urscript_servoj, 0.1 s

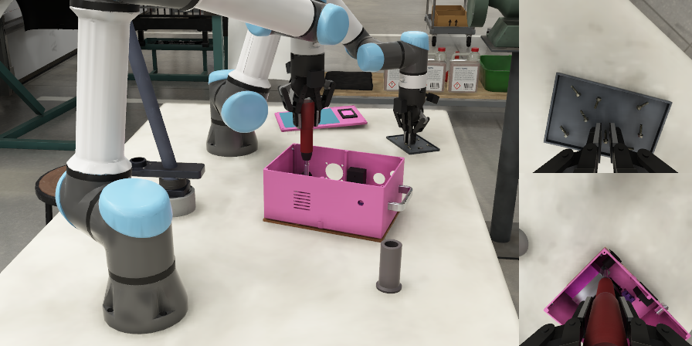R joints 49 9 101 109 90 110, 305 73 212, 0 0 -100, 87 49 0, 37. L joints -23 19 120 140 90 16, 569 494 28, 1 1 -100, 63 -77 0, 10. Camera 427 -1422 690, -14 91 -38, 99 15 -2
servoj([0.8624, 0.1551, 1.7547, 1.9018, 1.5689, 1.9167]) # right
rq_move(145) # right
servoj([-0.4064, 0.3322, 2.1006, 2.4444, 1.5728, 0.2808]) # left
rq_move(225) # left

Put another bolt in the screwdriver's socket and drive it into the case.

servoj([0.8622, 0.1565, 1.7584, 1.9070, 1.5684, 1.9163]) # right
rq_move(173) # right
servoj([-0.4064, 0.3342, 2.1013, 2.4471, 1.5728, 0.2808]) # left
rq_move(240) # left
